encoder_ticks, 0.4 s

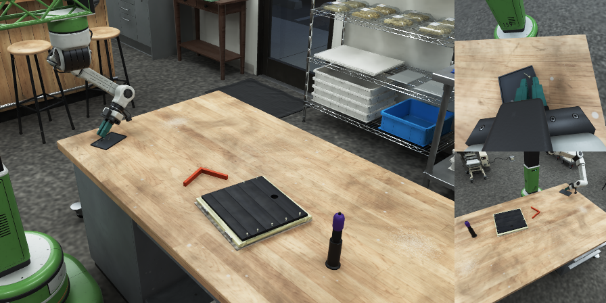R joints -83 76 131 88 -94 -94 159, 485 216 39, -72 -15 -67, -20 98 0, 12. Torso joints 468. Base. Camera -328 -1723 1077, 55 68 -49, 77 -63 -1
1109,2909,3538,3045,980,983,3855,12,468,0,0,2048

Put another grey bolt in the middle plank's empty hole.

1164,2870,3546,2935,949,927,3896,12,468,0,0,2048
